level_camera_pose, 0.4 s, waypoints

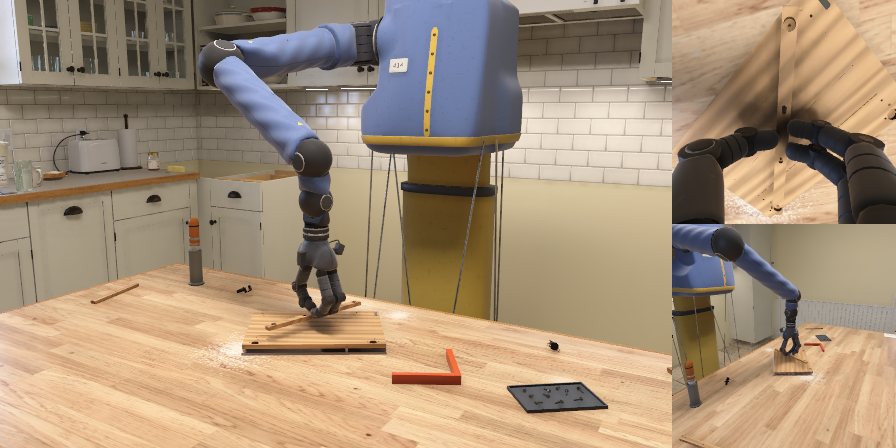R -47 468 1346, 0 100 0, 65 1 -76, 8, tips 0 -18 159, 15 13 160, -15 13 160. Base. Camera 523, 0 19 98, 100 0 0
R488617586500600500565501424008t500500500i500500500m500500500 B500500500

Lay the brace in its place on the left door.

R488617587500600500565500424000t500505497i500496498m500497499
